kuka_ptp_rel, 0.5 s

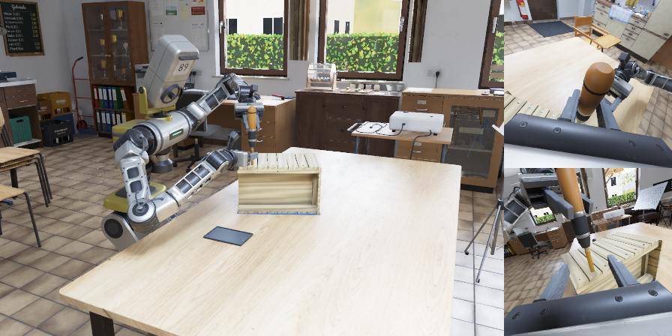R joints 40 45 -38 124 -77 39 -32, 390 -9 253, 16 98 -11, 99 -16 0, 70. L joints 141 53 -118 124 -55 27 -4, 403 41 343, 37 -78 -51, -90 -43 0, 30. Torso joints 321. Base. Camera 846 -1460 662, -27 92 -29, 96 28 0

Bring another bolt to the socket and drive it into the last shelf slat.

L: PTP_REL {A1 -0.17, A2 -0.01, A3 -0.25, A4 0.18, A5 -0.36, A6 -0.35, A7 0.08}
L: GRIP(0.4)
